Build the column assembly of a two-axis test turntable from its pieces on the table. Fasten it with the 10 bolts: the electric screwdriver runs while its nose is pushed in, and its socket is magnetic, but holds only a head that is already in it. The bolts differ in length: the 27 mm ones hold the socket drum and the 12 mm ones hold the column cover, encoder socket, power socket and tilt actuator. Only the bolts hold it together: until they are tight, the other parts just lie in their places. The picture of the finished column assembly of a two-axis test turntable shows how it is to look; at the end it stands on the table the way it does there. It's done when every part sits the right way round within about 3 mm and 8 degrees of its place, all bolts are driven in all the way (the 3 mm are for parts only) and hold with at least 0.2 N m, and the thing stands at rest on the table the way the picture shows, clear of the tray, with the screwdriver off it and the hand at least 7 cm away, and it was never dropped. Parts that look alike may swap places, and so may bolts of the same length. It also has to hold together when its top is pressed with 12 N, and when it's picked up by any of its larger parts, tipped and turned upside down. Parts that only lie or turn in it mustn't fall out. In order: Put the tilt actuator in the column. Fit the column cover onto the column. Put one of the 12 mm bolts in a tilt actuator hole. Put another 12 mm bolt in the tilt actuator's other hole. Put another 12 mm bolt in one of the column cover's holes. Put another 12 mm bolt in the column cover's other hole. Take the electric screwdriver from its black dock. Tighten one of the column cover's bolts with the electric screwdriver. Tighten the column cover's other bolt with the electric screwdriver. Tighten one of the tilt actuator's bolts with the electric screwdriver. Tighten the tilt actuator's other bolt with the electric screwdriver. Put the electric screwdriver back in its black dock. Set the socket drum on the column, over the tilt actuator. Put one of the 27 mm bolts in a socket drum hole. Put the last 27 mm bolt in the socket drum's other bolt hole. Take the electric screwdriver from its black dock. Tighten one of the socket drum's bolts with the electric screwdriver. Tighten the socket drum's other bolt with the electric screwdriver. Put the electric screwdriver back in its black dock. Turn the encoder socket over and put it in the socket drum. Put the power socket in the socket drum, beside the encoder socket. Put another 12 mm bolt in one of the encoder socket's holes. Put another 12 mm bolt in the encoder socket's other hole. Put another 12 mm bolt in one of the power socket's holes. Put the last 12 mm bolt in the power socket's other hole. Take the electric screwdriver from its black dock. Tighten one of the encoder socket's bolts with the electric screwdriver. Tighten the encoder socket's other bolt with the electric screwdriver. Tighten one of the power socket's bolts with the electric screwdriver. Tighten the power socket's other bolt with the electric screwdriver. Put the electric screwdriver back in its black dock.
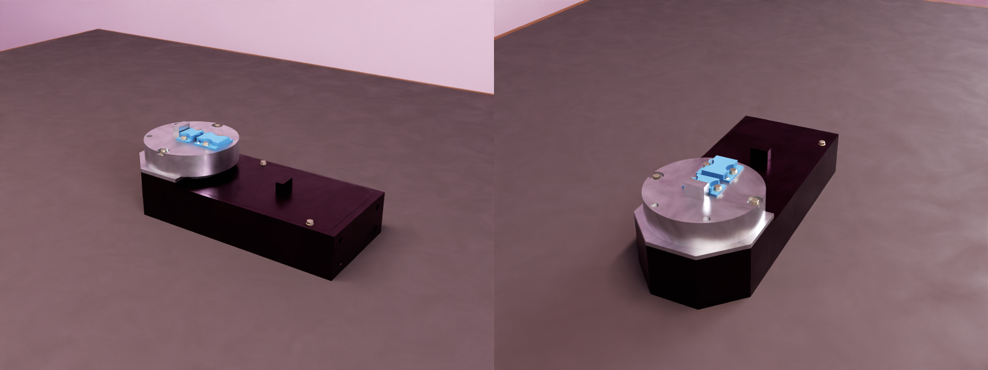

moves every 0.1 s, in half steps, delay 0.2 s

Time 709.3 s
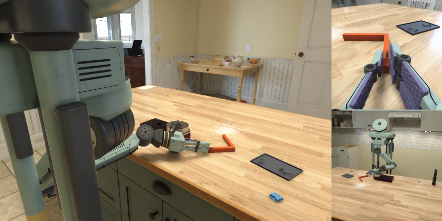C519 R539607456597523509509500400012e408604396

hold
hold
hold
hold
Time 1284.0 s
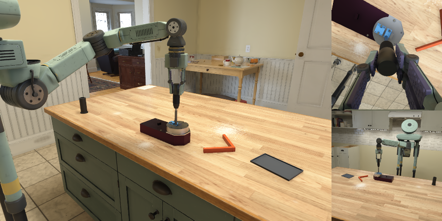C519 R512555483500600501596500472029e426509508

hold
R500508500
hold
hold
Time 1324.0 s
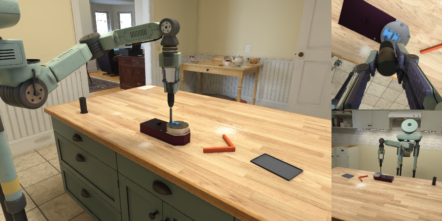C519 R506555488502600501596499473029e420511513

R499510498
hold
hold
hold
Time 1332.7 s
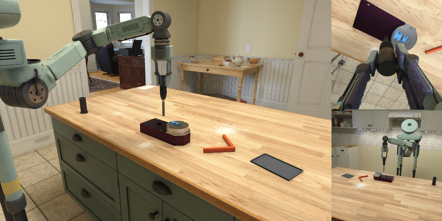C519 R496547496502600500596498472029e411508516

R419466559
R419470559e424502514
R419474559
R413478561
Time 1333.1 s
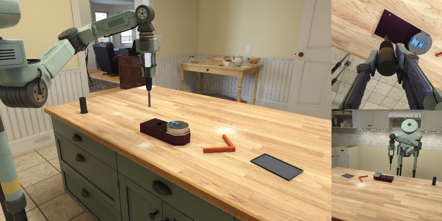C519 R479540508502600500596498473029e394506520

R409478562
R410486561
R414494562
R414498562
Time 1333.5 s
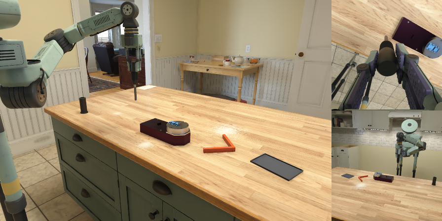C519 R461535521502600500596498472029e377507522

R416498558
R415498560e425496483
R413500564
R413500564
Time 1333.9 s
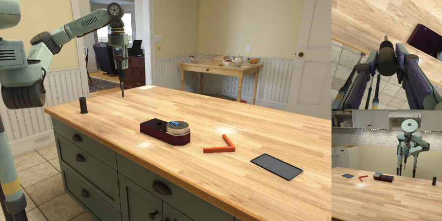C519 R440535536502600500596499472029e357510521

R414502562e442508482
R414502565e444490471
R413504564
R413506561
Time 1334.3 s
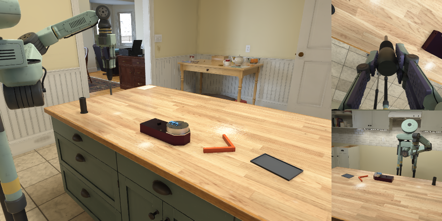C519 R422536549501600500596499472029e344510516

R413510561
R414512562
R417516560e468496479
R419518562e473488478
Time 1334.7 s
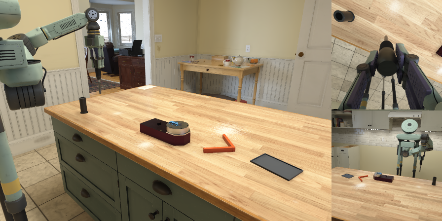C519 R404538562502600500596498472029e336513513

R419518562
R420520560
R421522558
R430518550
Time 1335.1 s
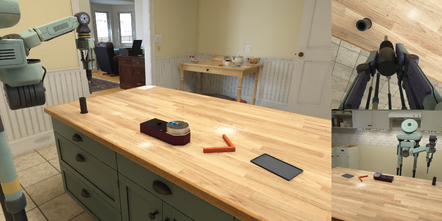C519 R386542575501600500596499472029e331513510

R444516542
R462512530
R478508517
R488502507
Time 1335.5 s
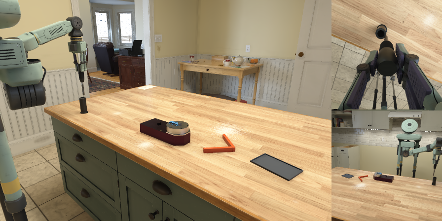C519 R374546584501600500596499473029e330515511

R491500505
R494500502
R498500501
hold
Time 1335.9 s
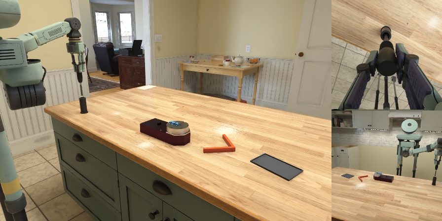C519 R372547585501600500596499473029e330516511

hold
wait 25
R500504500
R500514500
R500528500
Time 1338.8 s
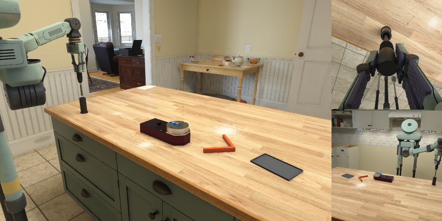C519 R372547586501600500596499472029e330516511

R502540499
R502550499
R502556499
R500556500
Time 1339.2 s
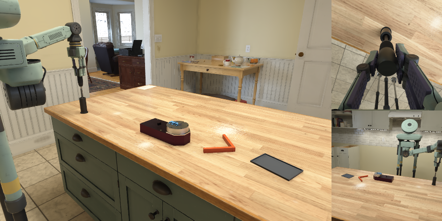C519 R372555585501600500596499473029e327520511

R500552500
R500544500
R500534500
R500524500
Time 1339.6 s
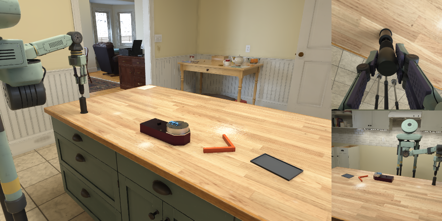C519 R372566586501600500596499472029e325525511

R499514498
R499510498
R500508500
R500508500
